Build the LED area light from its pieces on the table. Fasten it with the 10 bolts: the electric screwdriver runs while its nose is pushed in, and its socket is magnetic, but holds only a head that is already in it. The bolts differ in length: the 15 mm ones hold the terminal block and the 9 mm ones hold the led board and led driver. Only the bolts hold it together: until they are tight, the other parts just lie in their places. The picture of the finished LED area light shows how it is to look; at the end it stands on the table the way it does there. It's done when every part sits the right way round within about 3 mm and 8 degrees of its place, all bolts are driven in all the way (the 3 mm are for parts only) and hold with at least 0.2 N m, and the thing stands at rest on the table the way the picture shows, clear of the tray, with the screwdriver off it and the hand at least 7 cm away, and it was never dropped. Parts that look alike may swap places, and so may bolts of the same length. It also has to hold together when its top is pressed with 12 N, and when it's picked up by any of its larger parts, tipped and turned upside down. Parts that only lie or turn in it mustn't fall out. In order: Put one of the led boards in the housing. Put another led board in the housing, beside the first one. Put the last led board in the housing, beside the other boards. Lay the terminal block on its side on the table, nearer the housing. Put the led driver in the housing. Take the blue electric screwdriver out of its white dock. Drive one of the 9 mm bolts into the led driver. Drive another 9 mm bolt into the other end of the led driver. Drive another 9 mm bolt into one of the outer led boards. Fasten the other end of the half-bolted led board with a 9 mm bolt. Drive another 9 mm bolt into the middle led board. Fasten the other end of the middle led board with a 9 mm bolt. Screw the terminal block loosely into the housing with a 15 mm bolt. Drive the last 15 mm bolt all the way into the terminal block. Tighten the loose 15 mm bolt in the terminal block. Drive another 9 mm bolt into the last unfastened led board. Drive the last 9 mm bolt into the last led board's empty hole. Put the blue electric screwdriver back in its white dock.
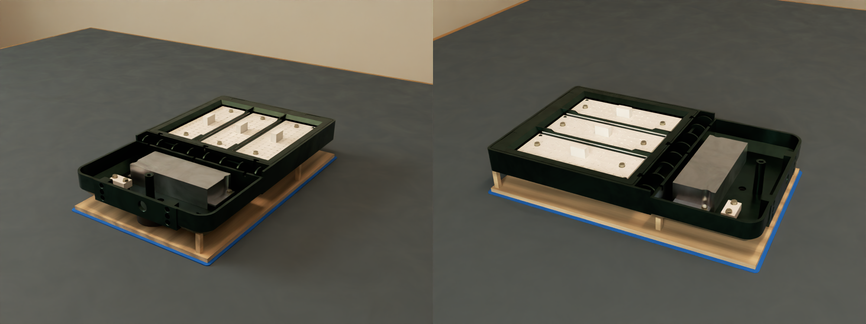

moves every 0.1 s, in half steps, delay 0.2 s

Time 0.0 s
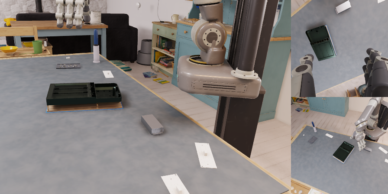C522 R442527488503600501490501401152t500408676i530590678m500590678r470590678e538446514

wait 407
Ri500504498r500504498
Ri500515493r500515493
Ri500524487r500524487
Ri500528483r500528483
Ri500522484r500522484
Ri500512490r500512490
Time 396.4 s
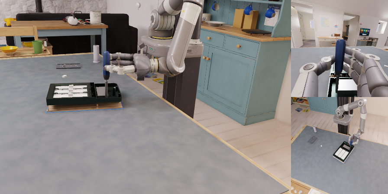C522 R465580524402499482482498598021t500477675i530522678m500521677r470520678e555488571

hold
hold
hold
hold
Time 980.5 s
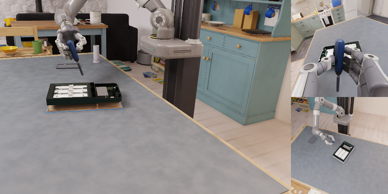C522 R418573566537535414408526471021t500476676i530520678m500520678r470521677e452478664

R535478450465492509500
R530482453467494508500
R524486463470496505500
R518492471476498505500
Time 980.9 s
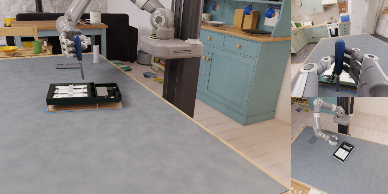C522 R426567553543515411410511459021t500476676i530520678m500520678r470520677e446487668

R511498482482500503500
R507504489490500501500
R505512494496500501500
R503512497
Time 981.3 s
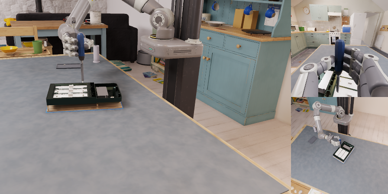C522 R429566548544501410410501456021t500476676i530520678m500520678r470520677e442496670

R500506500
hold
hold
hold
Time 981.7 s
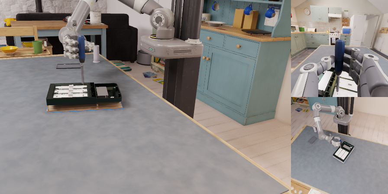C522 R430568547544501410410500456021t500476676i530520678m500520678r470520677e441497670

hold
hold
hold
hold
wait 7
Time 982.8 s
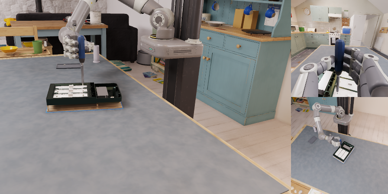C522 R430568547544501410410501456021t500476676i530520678m500520678r470520677e441497670

hold
hold
hold
hold
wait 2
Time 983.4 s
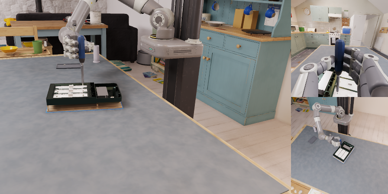C522 R430568547544501410410501456021t500476676i530520678m500520678r470520677e441497670

hold
hold
hold
hold
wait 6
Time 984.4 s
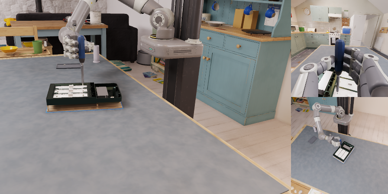C522 R430568547544501410410501456021t500476676i530520678m500520678r470520677e441497670

hold
hold
hold
hold
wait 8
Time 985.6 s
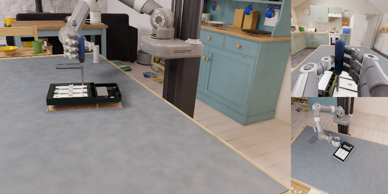C522 R430568547544501410410501456021t500476676i530520678m500520678r470520677e441497670

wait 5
R502502499
R500506500
R500508500
R501508502
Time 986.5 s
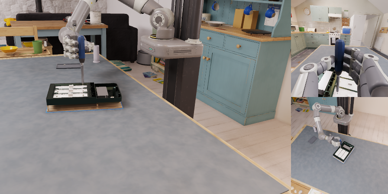C522 R430568547544501410410501456021t500476676i530520678m500520678r470520677e441497670

R501506502
hold
hold
hold
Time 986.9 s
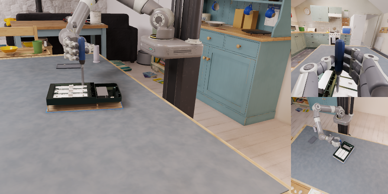C522 R430570547544501410410500456021t500476676i530520678m500520678r470520677e440499670

Ri500489496
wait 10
R499502498
R499506498
R499506498
hold
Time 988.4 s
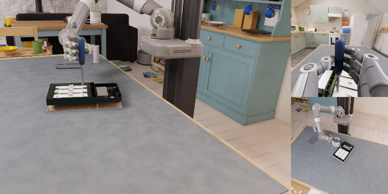C522 R430571547544501410410501456021t500476676i530520678m500520678r470520677e440499670

hold
R501504502
hold
hold
R500504500500498500500
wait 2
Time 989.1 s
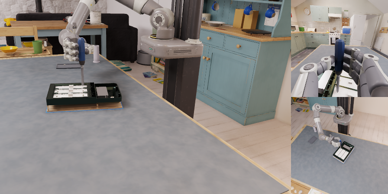C522 R430571547544500410410500456021t500476676i530520678m500520678r470520677e439500670

hold
hold
R501498502
R501494502
hold
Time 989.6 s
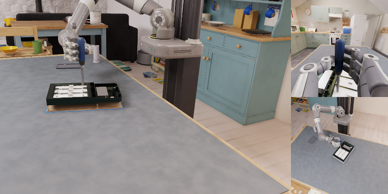C522 R430571547544500410410500456021t500476676i530520678m500520678r470520677e440499670

hold
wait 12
R499498502
hold
hold
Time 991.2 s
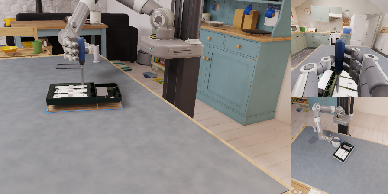C522 R430570547544500410410501456021t500476676i530520678m500520678r470520677e440499670

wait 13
R500500500
R501506498
R501508498
R500504500
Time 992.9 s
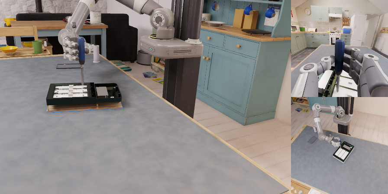C522 R429570547544501410410501456021t500476676i530520678m500520678r470520677e440499670

hold
hold
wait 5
R500502500
R500506500
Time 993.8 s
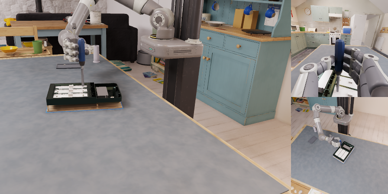C522 R430571547544501410410501456021t500476676i530520678m500520678r470520677e439500670

R501506502
R501508502
hold
R500508500
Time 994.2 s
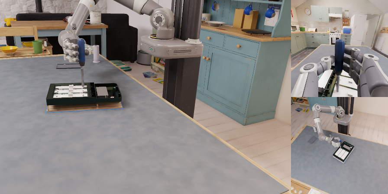C522 R430572547544500410410501456021t500476676i530520678m500520678r470520677e439501670

R500508500
R500508500
R500508500
hold
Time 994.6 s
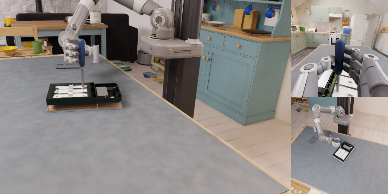C522 R430573547544500410410501456021t500476676i530520678m500520678r470520677e439501670

R500508500
R500510500
hold
hold
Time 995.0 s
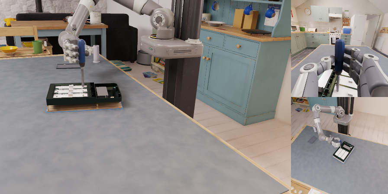C522 R430573547544500410410501456021t500476676i530520678m500520678r470520677e439501670

hold
R500508500
hold
R500510500t500519493
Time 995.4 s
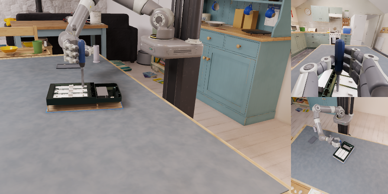C522 R430573547544500410410501456021t500476676i530520678m500520678r470520677e439502670

hold
hold
hold
hold
